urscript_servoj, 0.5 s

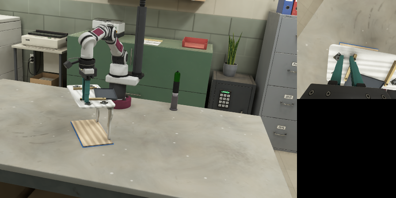R joints -1 52 44 -31 101 -160, 535 5 207, -1 -1 -100, -78 -63 1, 19. Camera 1778 473 669, -94 -15 -32, -19 98 9
servoj([-0.0103, 0.9093, 0.7720, -0.5487, 1.7691, -2.7901])
rq_move(195)

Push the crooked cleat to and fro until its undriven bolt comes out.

servoj([-0.0099, 0.9078, 0.7788, -0.5416, 1.7560, -2.7928])
rq_move(170)
